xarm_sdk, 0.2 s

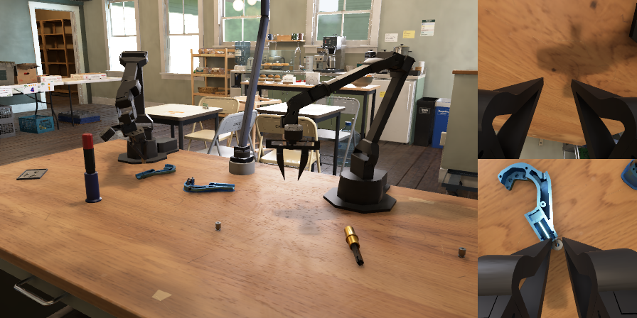R 276 -243 86, -22 13 -97, 49 87 0, 13. L 258 327 107, 23 11 -97, -43 90 0, 36. Camera 1244 776 450, -81 -52 -26, -54 84 0
right.set_servo_cartesian([275.6, -243.0, 85.9, 179.7, -14.7, 150.7])
right.set_gripper_position(167)
left.set_servo_cartesian([258.4, 327.1, 107.4, 179.9, 15.0, -154.6])
left.set_gripper_position(458)

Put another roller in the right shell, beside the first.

right.set_servo_cartesian([271.3, -198.4, 89.2, 179.7, -14.7, 157.1])
right.set_gripper_position(38)
left.set_servo_cartesian([262.1, 371.8, 107.3, 180.1, 14.9, -147.7])
left.set_gripper_position(462)
